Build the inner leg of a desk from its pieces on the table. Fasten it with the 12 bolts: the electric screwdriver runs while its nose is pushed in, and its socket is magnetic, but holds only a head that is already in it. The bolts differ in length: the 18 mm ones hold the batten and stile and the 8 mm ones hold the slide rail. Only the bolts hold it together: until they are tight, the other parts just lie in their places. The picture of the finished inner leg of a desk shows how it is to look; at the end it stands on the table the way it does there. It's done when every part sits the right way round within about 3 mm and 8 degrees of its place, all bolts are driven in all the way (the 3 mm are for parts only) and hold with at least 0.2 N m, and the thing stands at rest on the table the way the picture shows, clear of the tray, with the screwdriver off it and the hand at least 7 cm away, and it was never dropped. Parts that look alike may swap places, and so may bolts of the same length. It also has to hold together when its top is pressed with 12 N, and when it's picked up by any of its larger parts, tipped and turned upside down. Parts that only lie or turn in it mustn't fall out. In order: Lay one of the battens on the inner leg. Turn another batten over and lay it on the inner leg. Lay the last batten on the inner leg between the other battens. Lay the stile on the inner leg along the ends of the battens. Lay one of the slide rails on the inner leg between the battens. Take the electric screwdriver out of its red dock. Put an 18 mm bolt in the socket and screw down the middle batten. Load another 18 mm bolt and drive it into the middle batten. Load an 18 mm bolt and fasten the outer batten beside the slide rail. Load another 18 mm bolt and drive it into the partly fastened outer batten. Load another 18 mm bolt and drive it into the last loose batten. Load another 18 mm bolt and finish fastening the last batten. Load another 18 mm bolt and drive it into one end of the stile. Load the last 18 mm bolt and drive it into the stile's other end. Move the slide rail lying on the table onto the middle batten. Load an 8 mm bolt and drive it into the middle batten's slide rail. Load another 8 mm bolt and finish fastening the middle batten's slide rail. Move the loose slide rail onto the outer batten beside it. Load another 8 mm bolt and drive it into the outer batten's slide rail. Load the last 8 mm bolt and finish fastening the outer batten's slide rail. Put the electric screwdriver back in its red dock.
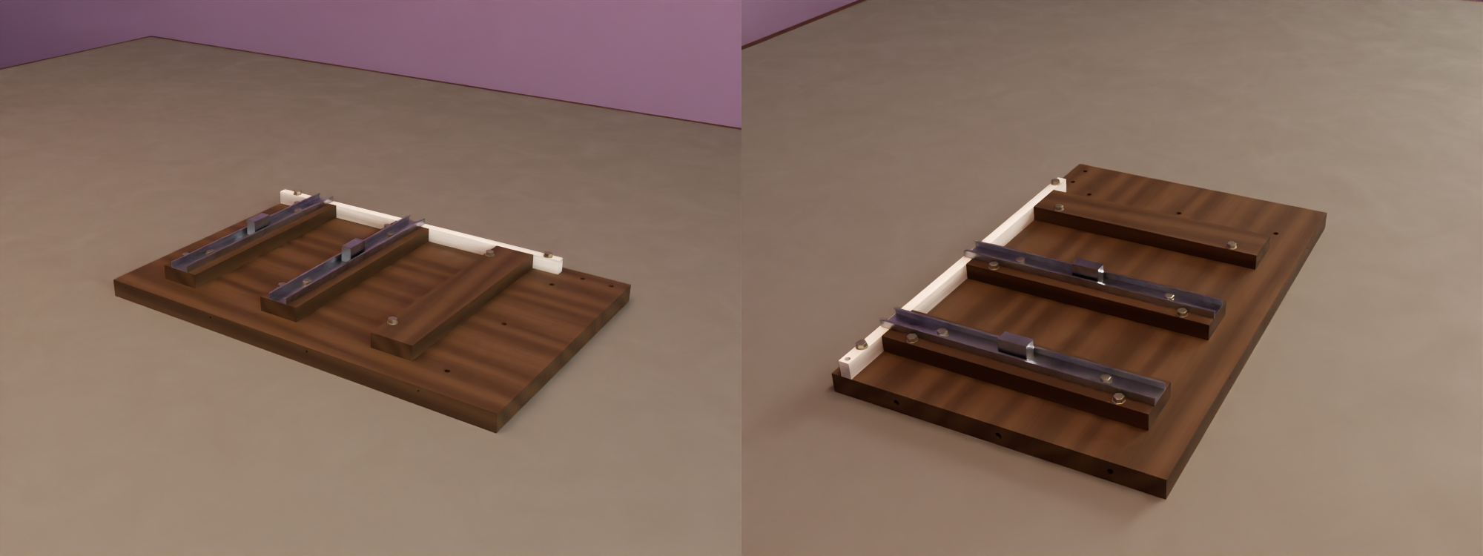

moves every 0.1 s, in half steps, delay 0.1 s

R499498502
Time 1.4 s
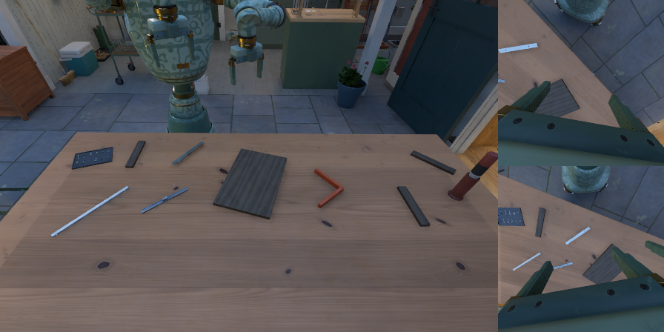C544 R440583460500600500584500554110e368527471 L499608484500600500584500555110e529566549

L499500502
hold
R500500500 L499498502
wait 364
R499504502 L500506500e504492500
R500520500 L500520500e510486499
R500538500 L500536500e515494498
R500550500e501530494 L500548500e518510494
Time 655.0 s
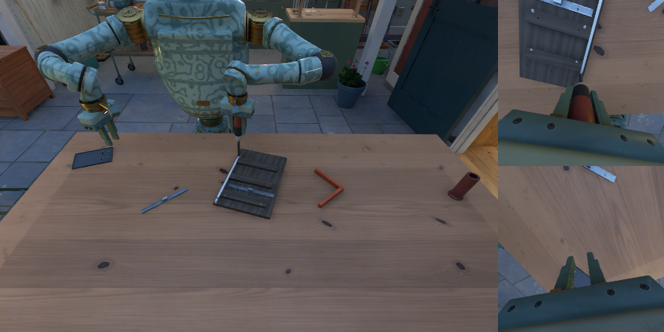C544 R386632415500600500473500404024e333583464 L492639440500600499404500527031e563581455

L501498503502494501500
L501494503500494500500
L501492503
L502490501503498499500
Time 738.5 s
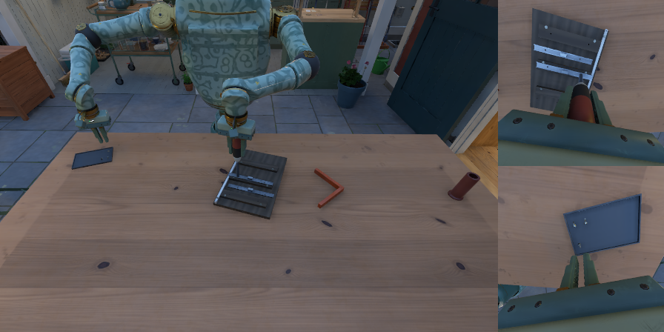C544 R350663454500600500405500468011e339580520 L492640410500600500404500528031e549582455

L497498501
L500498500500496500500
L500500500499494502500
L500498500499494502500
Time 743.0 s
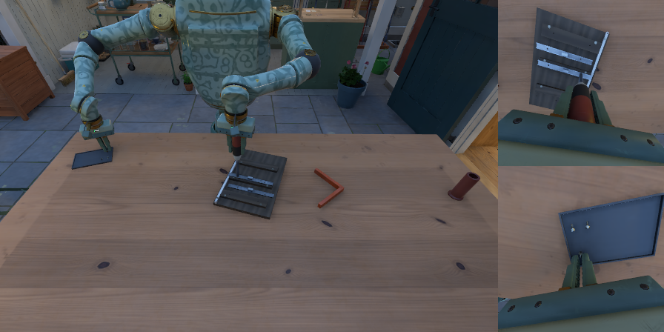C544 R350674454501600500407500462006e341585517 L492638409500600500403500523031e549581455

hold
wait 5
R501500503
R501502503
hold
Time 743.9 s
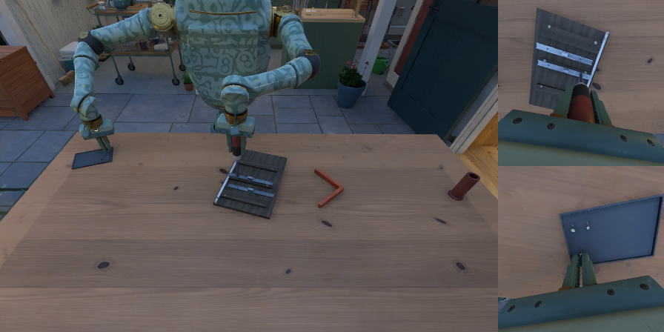C544 R350674454501600500407500462006e341585517 L492638409500600500403500523031e549581455

hold
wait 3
R500498500500500500494
hold
hold
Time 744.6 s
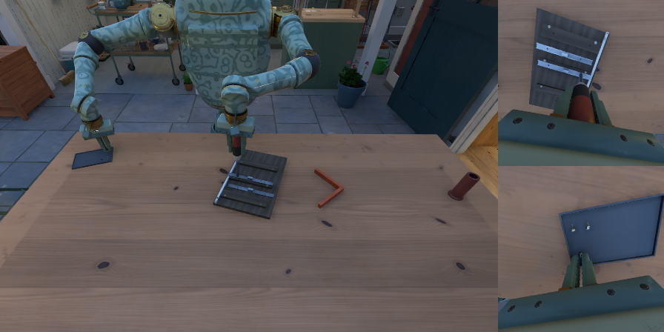C544 R350674454501600500407501462002e341586517 L492638409500600500403500523031e549581455

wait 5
R501498503
hold
hold
hold
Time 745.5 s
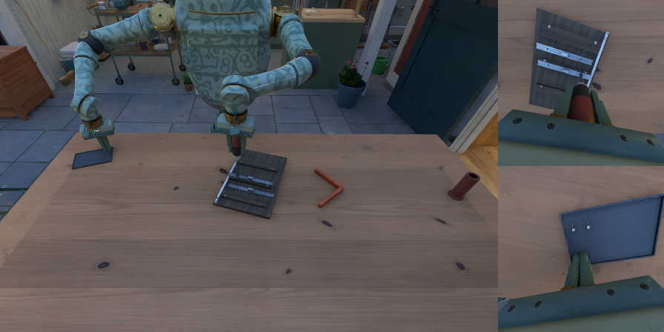C544 R350674454501600500407501462002e341585517 L492638409500600500403500523031e549581455

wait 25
R500494500 L499490502
R499480502 L499472502
R502464501 L493450507
R512448500499498497500 L479432520
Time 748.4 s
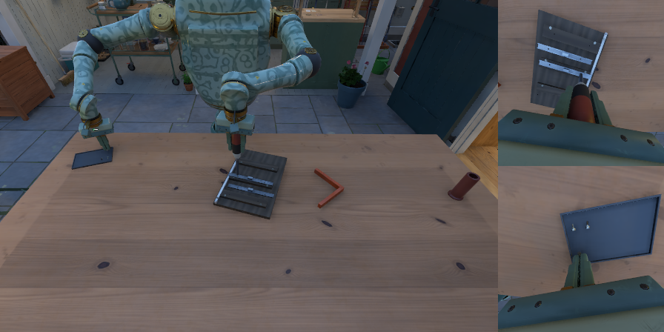C544 R350670454500600500407500462002e340583518 L491633410499600500403500523031e549578454

R532442498497492489500 L462424531500502500500
R560450494494484480500 L451426538
R586464490490480470500 L447430540502504501500
R599470484487476464500 L444428541
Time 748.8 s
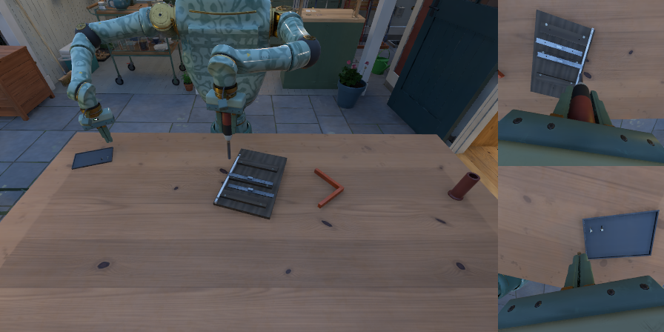C544 R362660452514599496412510453002e339579520 L481617417499600500403499525031e545568453

R606472481484474462500 L443426543500504500500
R604476484482476465500 L444430541
R600478486482478465500 L446438542500502500500
R603480488480478464500 L439450545
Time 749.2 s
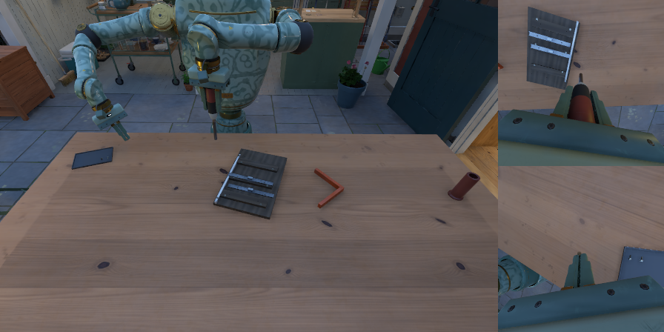C544 R383655448540591489427524436002e340581519 L469603426499600500404500527031e536557453

R609478487475478464500e505514489 L435466549500502500500
R607476486474478465500 L442484544
R605474485473480464500 L458496533
R604476487473482467500 L481498516
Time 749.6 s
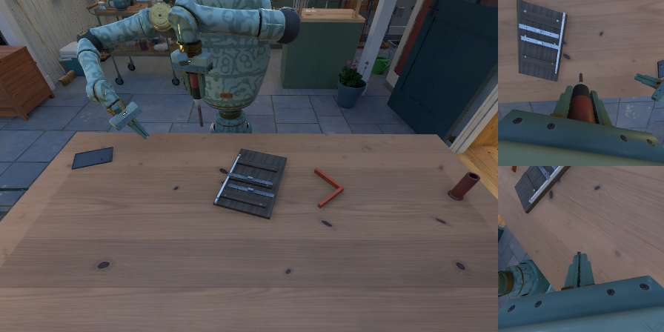C544 R406650445564575482446527421002e341586516 L457599435500600500404500528031e527552455

R601476485472484469500
R604476484471484468500
R607474483469484467500
R607472483467486466500 L500498500
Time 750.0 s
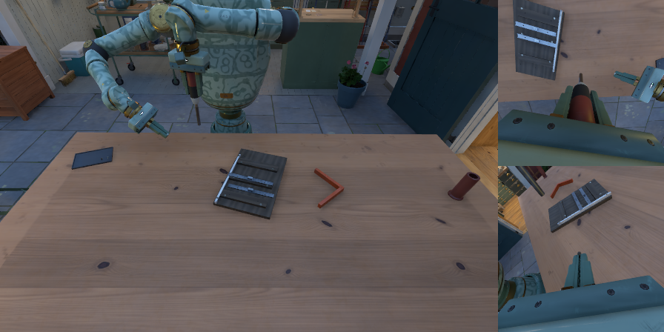C544 R429645441581554477462520410002e346596512 L457599436500600500404500528031e527552455

R602470483466490467500
R593472482467492470500
R580476484472494473500
R560484490479496480500
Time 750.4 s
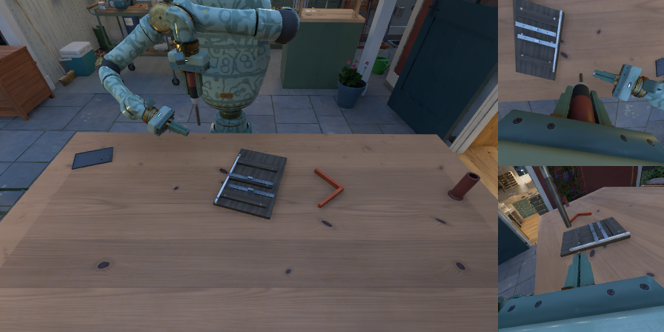C544 R449639437592529474472505404002e355611509 L457599436500600500404500528031e526552455

R540490496485498486500
R519494500
hold
hold
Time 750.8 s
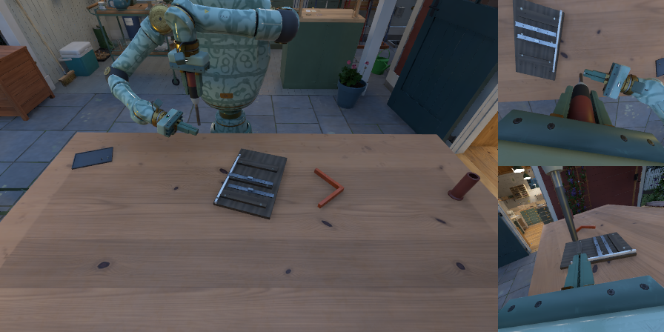C544 R454637436594521473473500404002e359616508 L457599436500600500404500528031e526552455

R502500501
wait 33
L499500502
L492504502
L486508503
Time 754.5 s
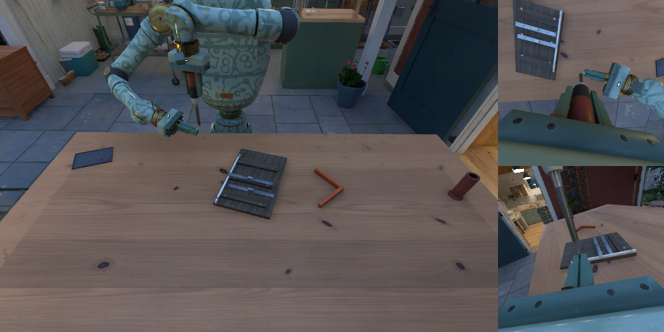C544 R454637436594521473473500404002e359616508 L456599436500600500404500528031e526553455

L486510503
L489510503
L496510502
L499508502
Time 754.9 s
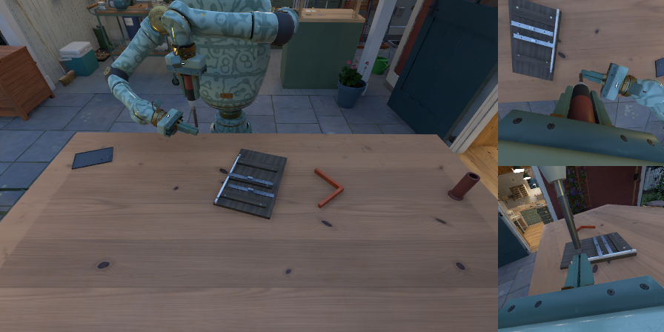C544 R454637436594521473473500404002e359616508 L454602436500600500404500528031e524555455

L502506501
L501504503
L501502503
L500500500
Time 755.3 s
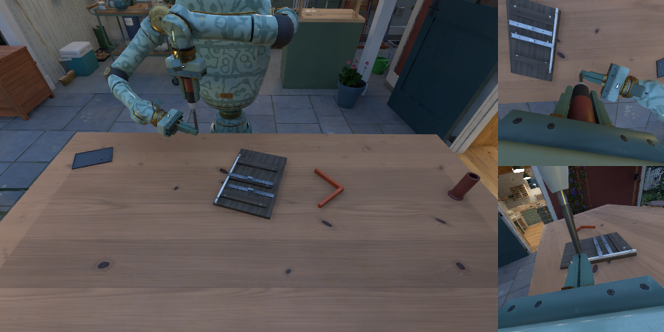C544 R454637436594521473473500404002e359616508 L454603436500600500404500528031e524556455

L500500500
hold
hold
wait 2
L501500503500508500500
